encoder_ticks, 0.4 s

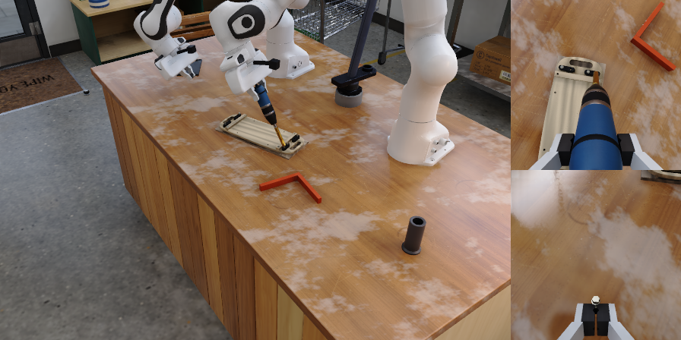R joints 13 27 -31 131 42 73 9, 449 -407 70, -38 60 -70, 86 52 -1, 2. L joints 36 16 9 117 -15 76 -7, 431 50 189, -19 49 -85, 87 48 8, 36. Camera 1173 1179 917, -43 -67 -60, -84 55 -2
2194,2360,1701,3537,2524,2874,2154,2,2453,2235,2154,3383,1882,2914,1971,36

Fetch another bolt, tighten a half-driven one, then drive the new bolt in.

2151,2441,1785,3442,2708,3042,2221,0,2461,2252,2156,3347,1878,2956,1975,0
